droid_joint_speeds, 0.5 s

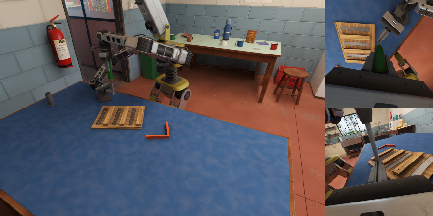R joints 44 51 -68 79 -22 73 -110, 408 -130 95, -17 98 -5, 99 17 0, 2. L joints 113 -11 -93 64 -66 94 19, 407 -124 283, 0 1 -100, -83 -56 -1, 28. Torso joints 358. Base. Camera 977 959 734, -59 -60 -55, -71 70 -1

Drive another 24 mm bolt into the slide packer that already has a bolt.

[0.00, 0.00, 0.00, 0.00, 0.00, 0.00, 0.00, 1.00, 0.01, 0.00, 0.00, 0.03, 0.01, 0.00, 0.06, 1.00, 0.000, 0.000, 0.000, 0.000]
